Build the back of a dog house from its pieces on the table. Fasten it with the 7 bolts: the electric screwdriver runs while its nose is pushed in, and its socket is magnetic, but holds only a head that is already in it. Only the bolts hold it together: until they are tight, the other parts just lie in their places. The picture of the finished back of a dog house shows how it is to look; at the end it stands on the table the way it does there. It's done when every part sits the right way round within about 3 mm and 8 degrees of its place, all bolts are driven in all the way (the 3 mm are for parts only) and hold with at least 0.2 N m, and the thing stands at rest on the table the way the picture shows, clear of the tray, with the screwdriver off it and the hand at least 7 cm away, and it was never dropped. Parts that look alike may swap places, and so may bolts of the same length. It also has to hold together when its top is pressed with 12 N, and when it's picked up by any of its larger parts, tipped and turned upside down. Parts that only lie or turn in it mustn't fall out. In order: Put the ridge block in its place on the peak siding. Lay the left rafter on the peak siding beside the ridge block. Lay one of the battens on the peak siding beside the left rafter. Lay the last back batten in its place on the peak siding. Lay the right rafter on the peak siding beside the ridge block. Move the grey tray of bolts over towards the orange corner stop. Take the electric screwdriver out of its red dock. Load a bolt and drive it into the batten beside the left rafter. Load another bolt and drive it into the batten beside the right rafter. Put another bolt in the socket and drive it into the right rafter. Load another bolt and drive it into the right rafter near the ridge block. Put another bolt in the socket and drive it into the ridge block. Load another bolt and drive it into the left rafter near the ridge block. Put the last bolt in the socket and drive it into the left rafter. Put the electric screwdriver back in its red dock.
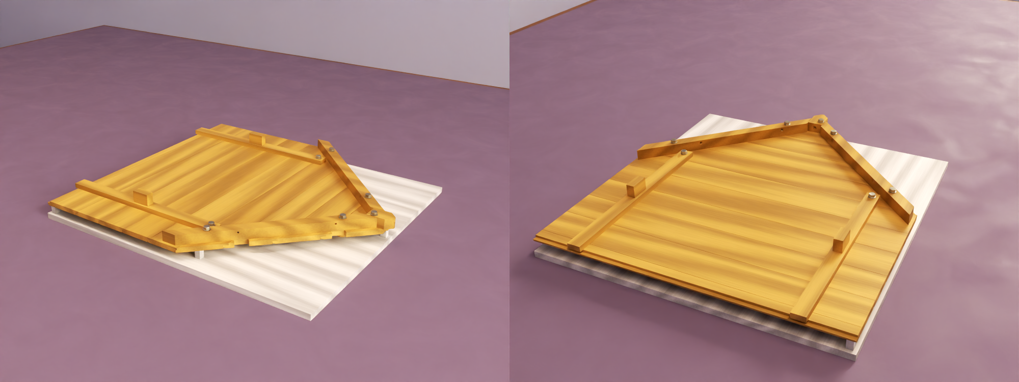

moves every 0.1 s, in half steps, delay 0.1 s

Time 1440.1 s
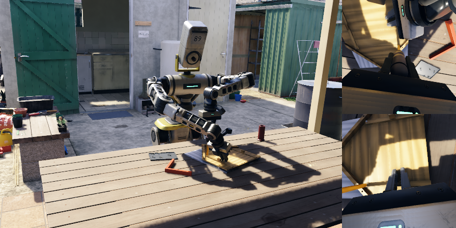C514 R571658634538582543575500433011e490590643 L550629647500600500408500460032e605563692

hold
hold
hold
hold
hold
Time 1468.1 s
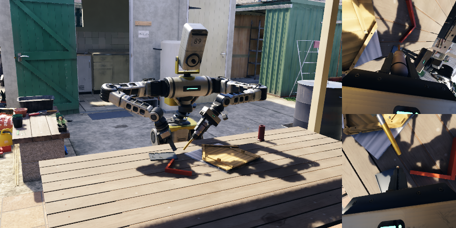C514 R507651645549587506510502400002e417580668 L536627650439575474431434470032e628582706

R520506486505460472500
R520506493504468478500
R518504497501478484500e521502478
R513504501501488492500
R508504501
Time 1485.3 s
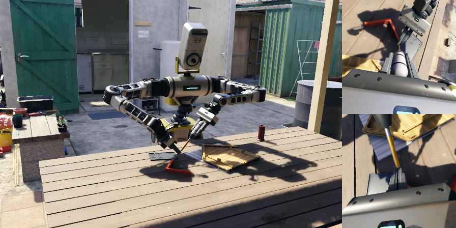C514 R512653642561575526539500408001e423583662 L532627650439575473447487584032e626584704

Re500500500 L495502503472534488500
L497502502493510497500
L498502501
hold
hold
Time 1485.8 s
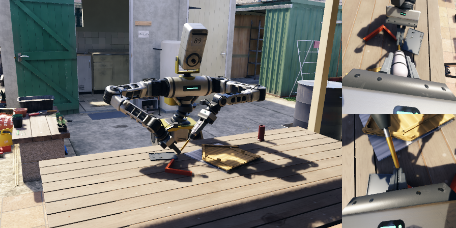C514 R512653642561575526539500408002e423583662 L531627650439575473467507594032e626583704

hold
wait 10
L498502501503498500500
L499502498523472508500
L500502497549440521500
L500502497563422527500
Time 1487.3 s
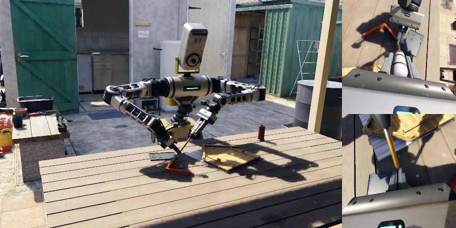C514 R512653642561575526539500408002e423583662 L532627650439575473453493588032e626583703

L500504497567418529500
L500504497567418529500
L503504498567418529500
L504502499567418529500
L503502500566420527500
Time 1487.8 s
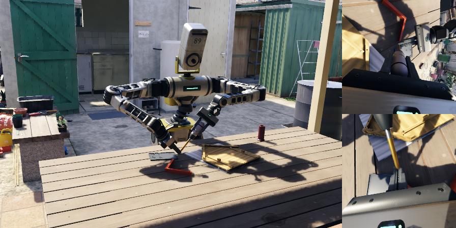C514 R513653642561574526539500408002e423583662 L532628649439575474421440511032e626583704

L501502502544446518500
L500502500516480506500
hold
hold
hold
hold
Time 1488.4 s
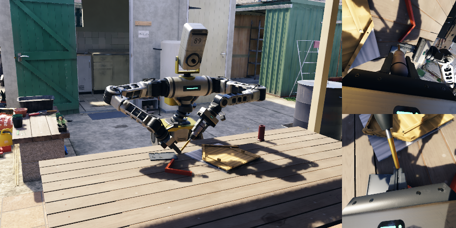C514 R513653642561574526539500408001e423583662 L533628649439575474431434470032e626583704

hold
hold
hold
hold
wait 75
R500500500500500500514
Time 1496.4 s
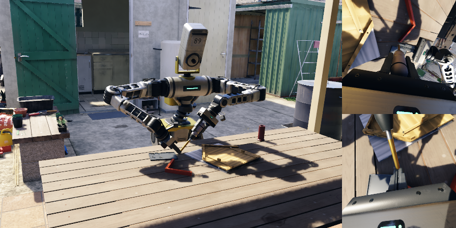C514 R513652642562574526539500408001e423583662 L532628649439575474431434470032e626583704

R500500500500500500510
hold
hold
hold
R497498500 L501496502
R496496498 L505492504
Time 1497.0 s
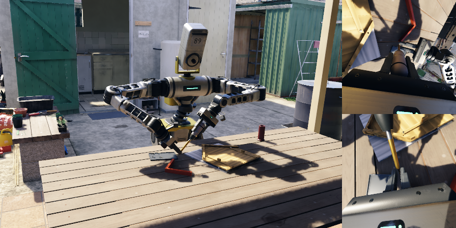C514 R513652642562574526539500408011e423583662 L533628649440575474431434470032e626583704

R492490496 L509488506
R490484497 L513484505502500499500
R490484507500502500500 L517482503503500493500
R491486521500504500500 L520482498507500485500
R495492541500508503500 L521480492514500471500
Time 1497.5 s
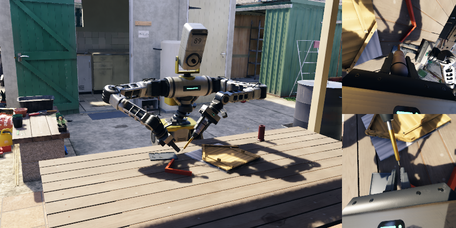C514 R510649643562574525538500408011e420582664 L536625650443578475428438469032e627580705

R503498559498512504500 L524476485518500456500
R513504574498514504500 L527476483522500445500
R526504582499516506500 L528478485524500444500
R542504580501516504500 L525486487521500451500
R555502571500516503500 L521496488515498460500
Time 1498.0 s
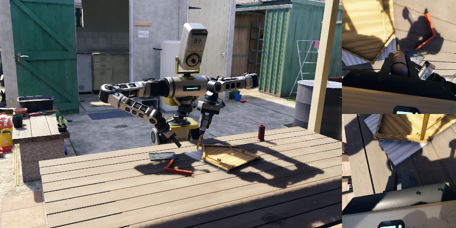C514 R514649661561577517526500404011e415582671 L543619647483598493410482461032e612565696

R564502560499516506500 L513508494509500474500
R572500547499516506500 L506514498504500488500
R579500535501518504500 L502512499
R582502523500518503500 L500506500
R587502509500518503500 L498502501
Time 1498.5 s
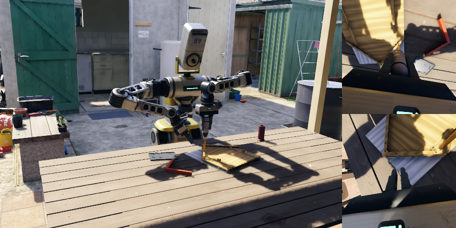C514 R534650675559580507512500401011e431585655 L545622645500600500408500460032e601562692

R589504498500518503500
R579510491500516503500
R561516489500512503500e577518480
R540524491501508502500
R524528495
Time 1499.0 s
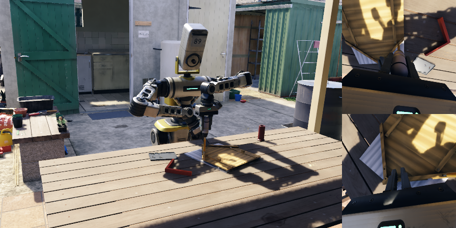C514 R555653674557582499498500400011e458592643 L545622646500600500408500460032e601562692

R507524500500502500500
R500520500
R500512500 L500498500502500499500
R500506500
hold
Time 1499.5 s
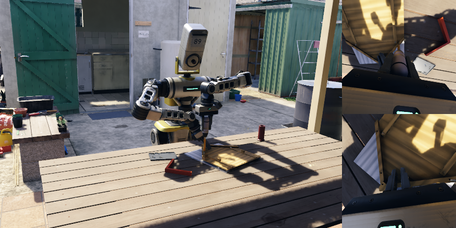C514 R557658674557582498497500400011e462597643 L545622646500600500408500460032e601562692

hold
hold
hold
hold
hold
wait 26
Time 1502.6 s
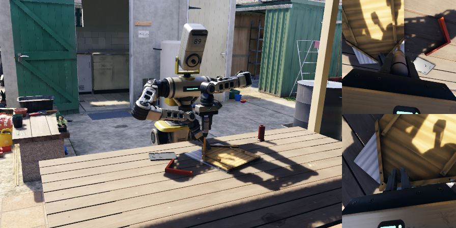C514 R557658674558582498497500400011e462597643 L545622646500600500408500460032e600562692

hold
hold
hold
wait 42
L500500500
L500504497
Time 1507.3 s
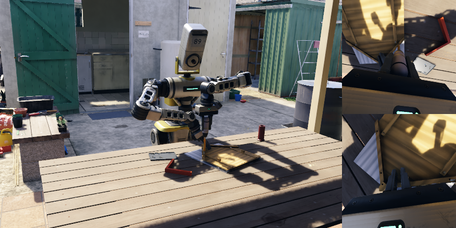C514 R557658674557582498497500400011e462597643 L545622646500600500408500460032e600562692

L500506497
L500504500
L500504500
hold
L500502500
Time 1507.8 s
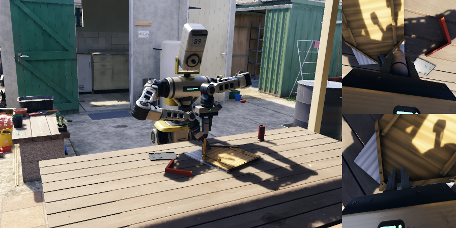C514 R557658674557582498497500400011e462597643 L546623645500600500408500460032e600563691

L500502500
L500502500
L500504500
hold
hold
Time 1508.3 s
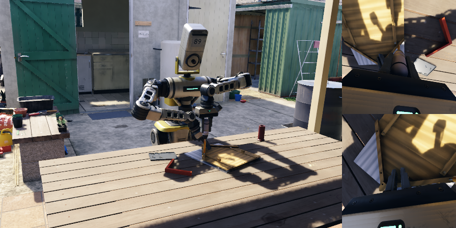C514 R557658674557582498497500400011e462597643 L545625645500600500408500460032e600564691

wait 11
L500502500
L501506502
L501508502
L500508500
L499510498
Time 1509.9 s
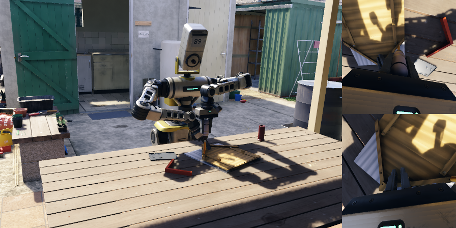C514 R557658674557582498497500400011e462597643 L546626645500600500408500460032e601564691

L499514498
L500514500
L500512500
hold
hold
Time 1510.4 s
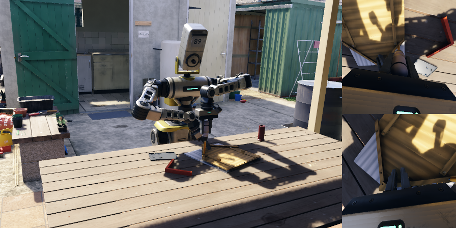C514 R556658674557582498497500400011e462597643 L545627645500600500408500460032e601565691

hold
hold
hold
L502508499
L502510499
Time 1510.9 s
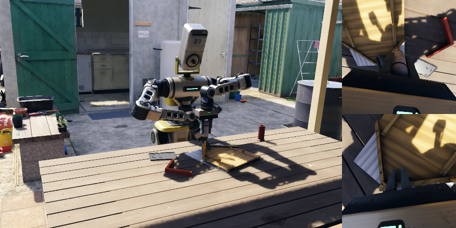C514 R556658674557582498497500400011e462597643 L546627645500600500408500460032e601565691

hold
hold
L500510500
hold
L501510502
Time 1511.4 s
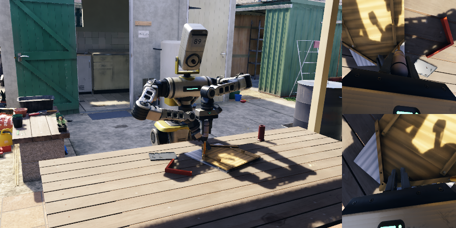C514 R556658674557582498497500400011e462597643 L546627645500600500408500460032e601565691

Le503496500
hold
R500502500 L500512500
hold
hold
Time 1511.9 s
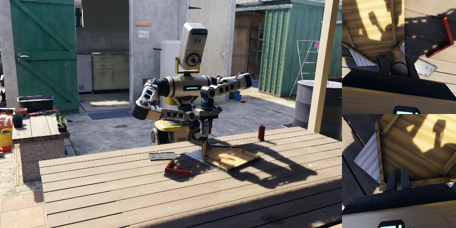C514 R556658674557582498497500400011e462597644 L546627645500600500408500460032e601564691

hold
hold
L502512499
hold
hold
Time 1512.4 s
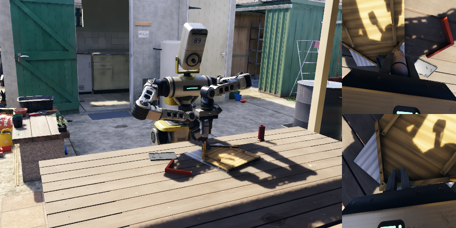C514 R556658674557582498497500400011e462597644 L546627645500600500408500460032e601564691

hold
hold
L500512500
hold
hold
